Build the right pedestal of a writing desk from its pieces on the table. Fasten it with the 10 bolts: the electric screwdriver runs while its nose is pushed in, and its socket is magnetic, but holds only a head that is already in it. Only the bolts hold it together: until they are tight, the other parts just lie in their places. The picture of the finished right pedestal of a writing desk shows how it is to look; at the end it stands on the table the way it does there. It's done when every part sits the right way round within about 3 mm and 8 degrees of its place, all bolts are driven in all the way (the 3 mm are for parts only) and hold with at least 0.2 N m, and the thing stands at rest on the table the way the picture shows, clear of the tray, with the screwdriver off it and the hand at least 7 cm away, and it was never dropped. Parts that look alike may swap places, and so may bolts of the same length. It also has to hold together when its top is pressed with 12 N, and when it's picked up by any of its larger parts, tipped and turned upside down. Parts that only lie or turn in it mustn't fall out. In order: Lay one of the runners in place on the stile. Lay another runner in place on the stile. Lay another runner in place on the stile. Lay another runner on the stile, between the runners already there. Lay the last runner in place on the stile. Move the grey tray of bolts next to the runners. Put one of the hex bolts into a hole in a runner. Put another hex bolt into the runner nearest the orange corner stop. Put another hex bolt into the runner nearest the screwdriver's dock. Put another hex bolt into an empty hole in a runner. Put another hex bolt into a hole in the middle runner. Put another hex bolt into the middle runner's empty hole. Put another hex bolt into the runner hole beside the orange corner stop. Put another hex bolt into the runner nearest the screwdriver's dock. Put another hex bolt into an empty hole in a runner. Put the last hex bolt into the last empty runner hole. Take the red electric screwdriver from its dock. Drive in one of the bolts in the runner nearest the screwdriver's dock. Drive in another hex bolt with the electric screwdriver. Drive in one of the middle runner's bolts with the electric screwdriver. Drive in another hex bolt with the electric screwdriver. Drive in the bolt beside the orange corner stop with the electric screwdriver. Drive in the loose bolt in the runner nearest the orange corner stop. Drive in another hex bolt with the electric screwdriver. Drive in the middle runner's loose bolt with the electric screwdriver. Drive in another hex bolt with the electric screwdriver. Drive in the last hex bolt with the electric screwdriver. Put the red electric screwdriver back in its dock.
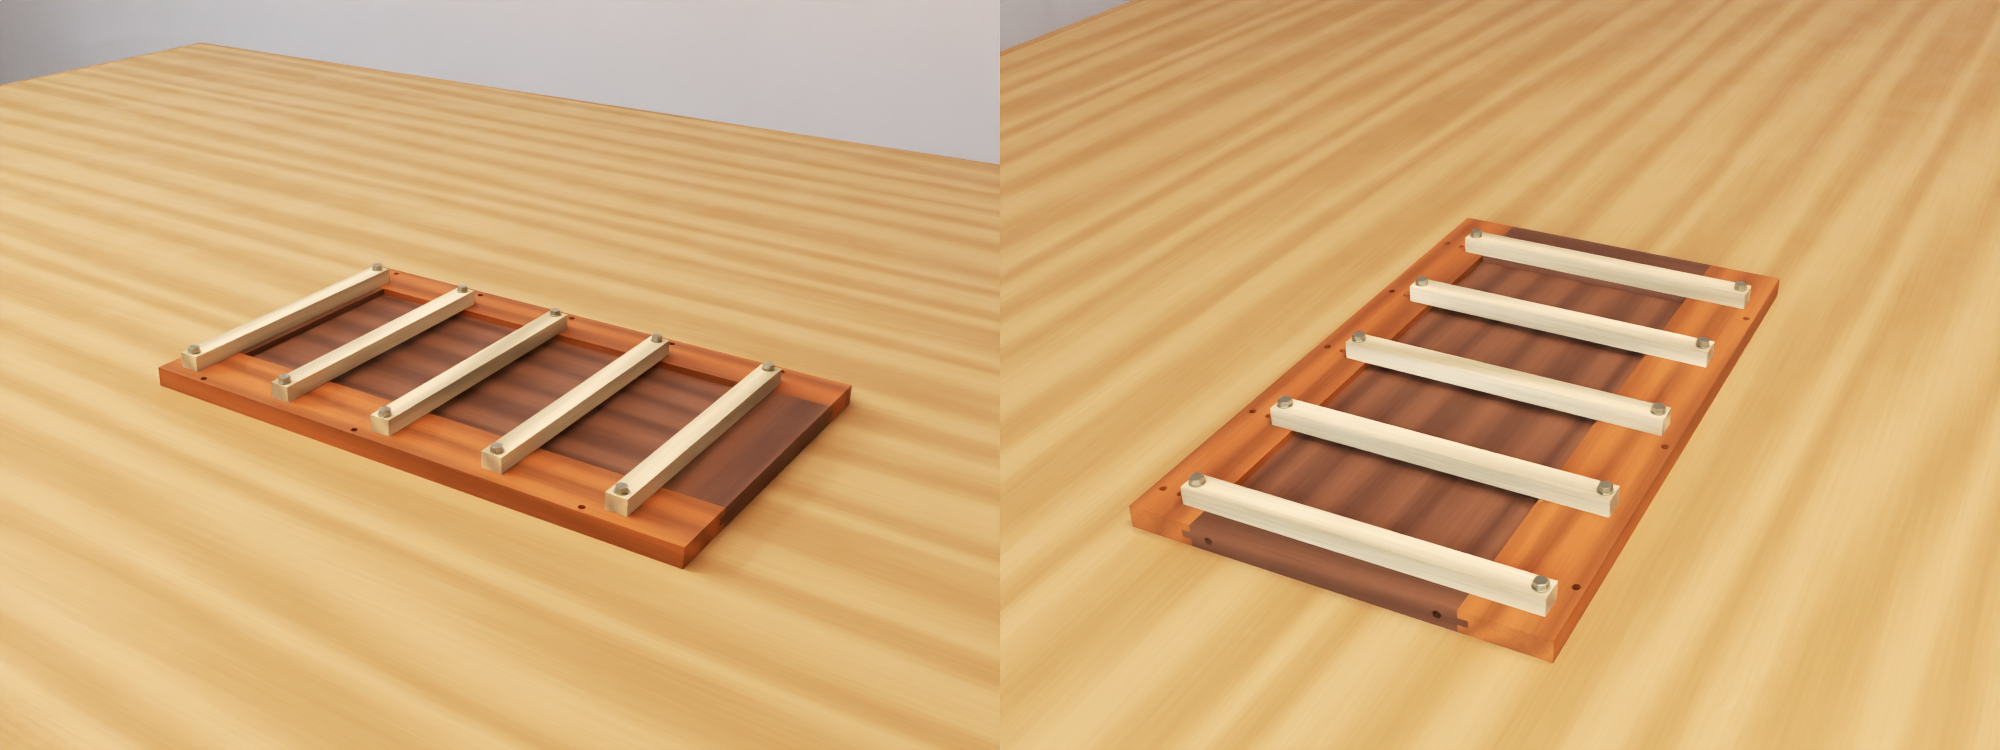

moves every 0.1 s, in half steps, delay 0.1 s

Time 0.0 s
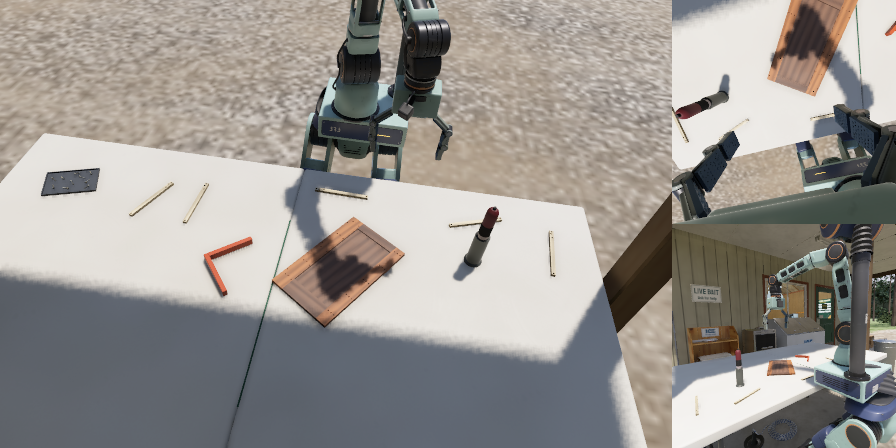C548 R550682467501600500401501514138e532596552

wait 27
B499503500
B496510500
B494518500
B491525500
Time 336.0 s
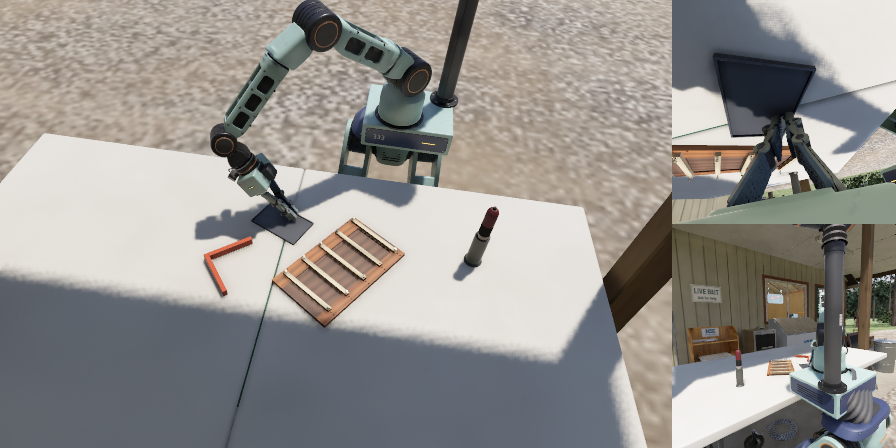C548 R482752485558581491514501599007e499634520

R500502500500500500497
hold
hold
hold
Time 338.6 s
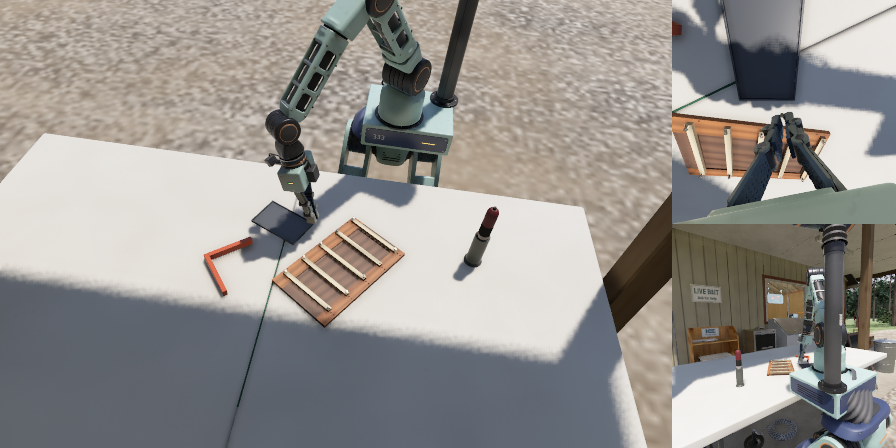C548 R499742472522597492530502595006e527612519

R553500463511514532500
R550500464512514530500
R548500465513514528500
R545502466513514528500
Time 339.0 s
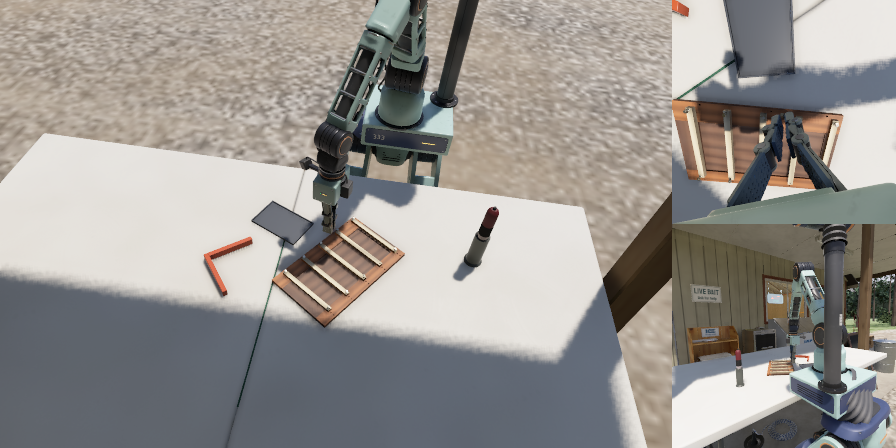C548 R511742464498600499539502592006e546609513

R548502465514514529500
R553500463516514530500
R555500459517514532500
R558500456520516536500
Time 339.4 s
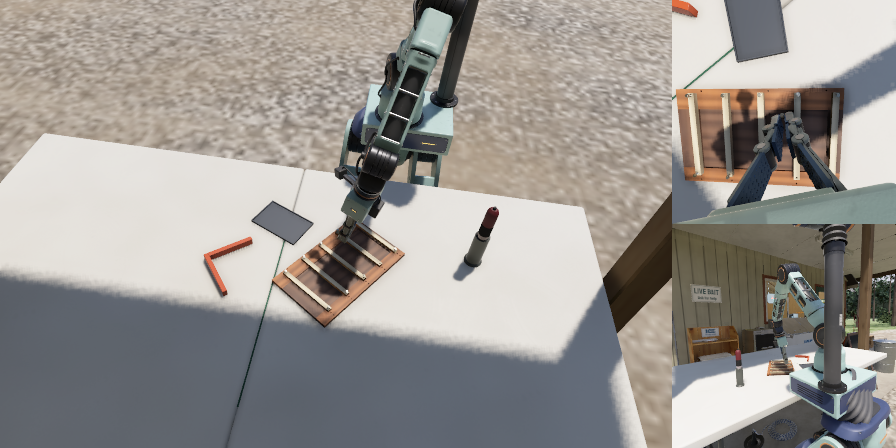C548 R522742457477597511548502588006e564612505

R566500452524518537500e594574440
R573498449525520540500
R571500450526518538500
R567504453526516534500
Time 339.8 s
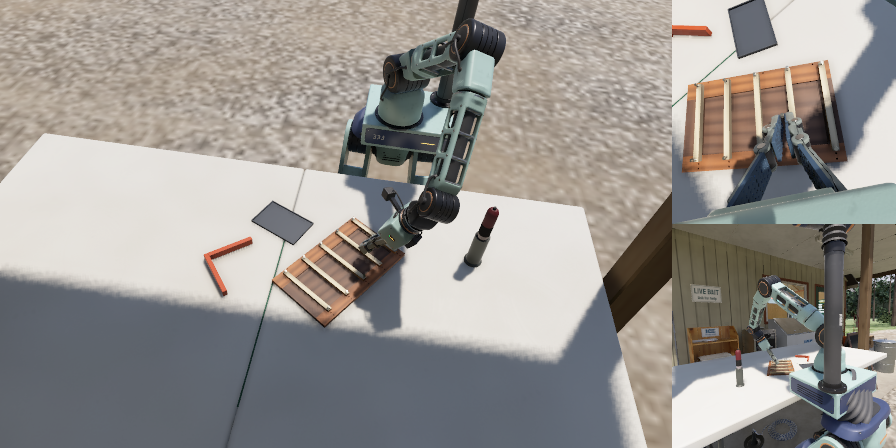C548 R537741446455583531559502581006e584628492

R552512465522514526500
R534518479515510517500
R517522489508506507500
R506524496
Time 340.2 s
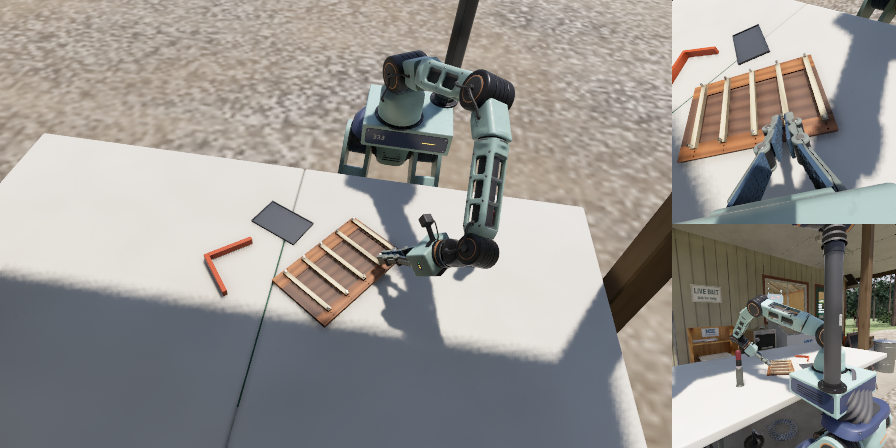C548 R547743439444569546566502575006e594650481

R499520502
R497512501
hold
R498504499
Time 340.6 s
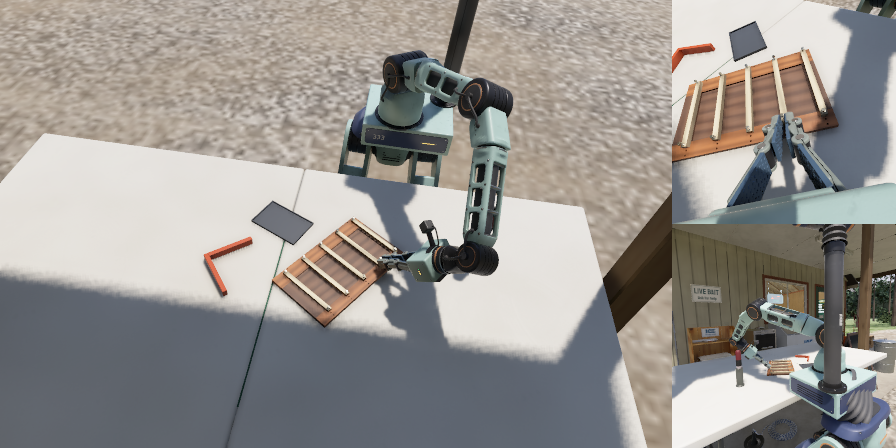C548 R547747439445569547566502575006e594655479

R500502500
hold
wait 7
R500502500
hold
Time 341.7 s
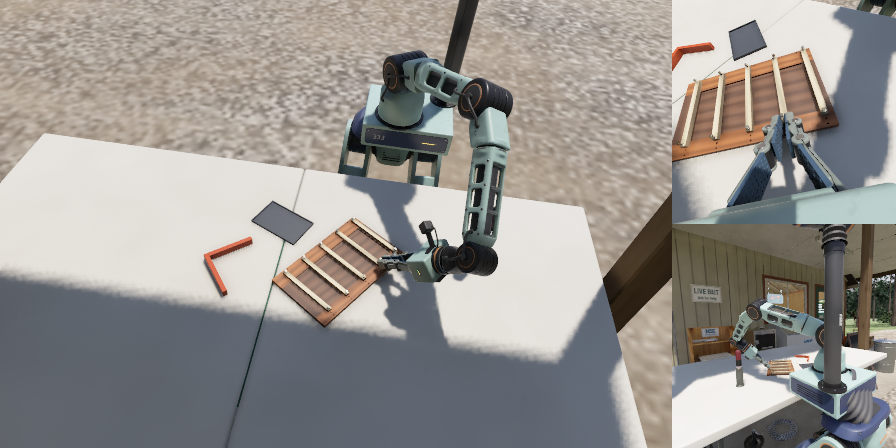C548 R547747439445569547566502575006e593655479

R500504500
R500504500
R500506500
hold
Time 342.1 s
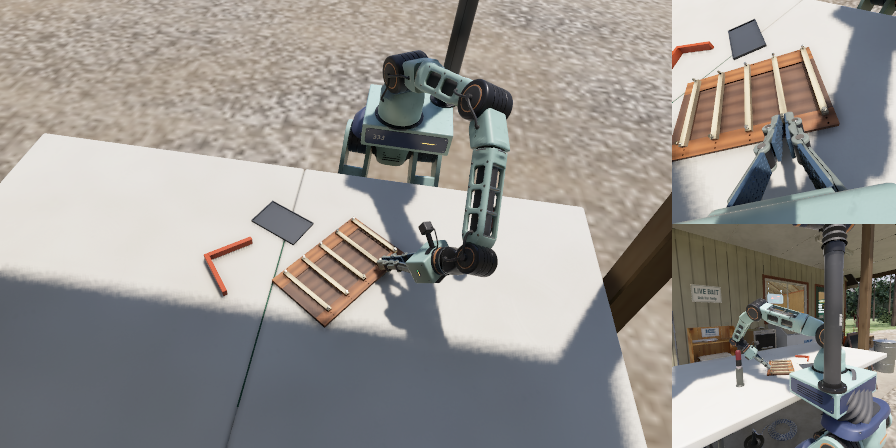C548 R547748439445569547566502575006e593655479

R502502501
hold
hold
hold
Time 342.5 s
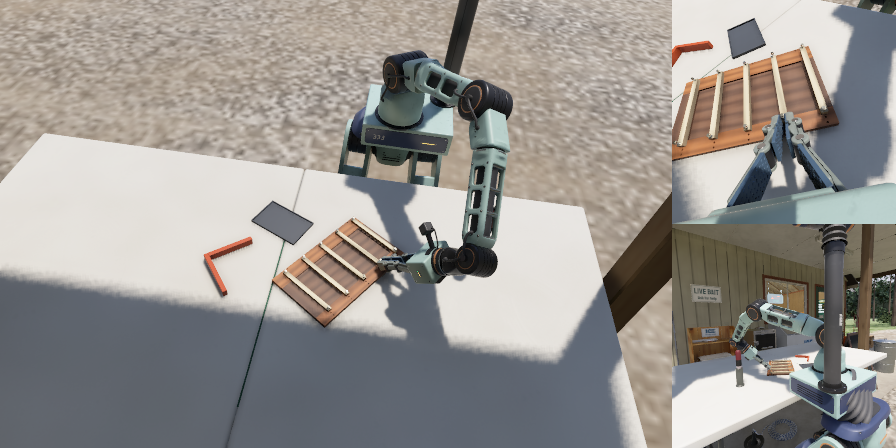C548 R547749439445569547566502575006e594656479

hold
hold
hold
hold
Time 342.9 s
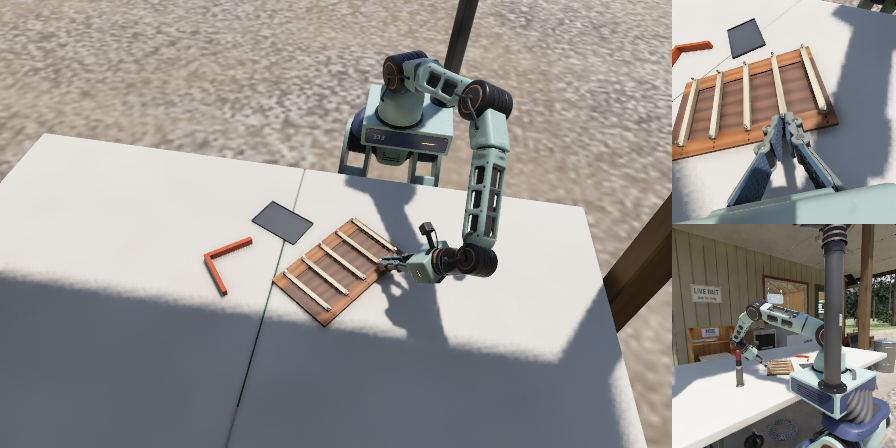C548 R547748439445569547566502575006e594656479

hold
R500502500500500500506
hold
hold
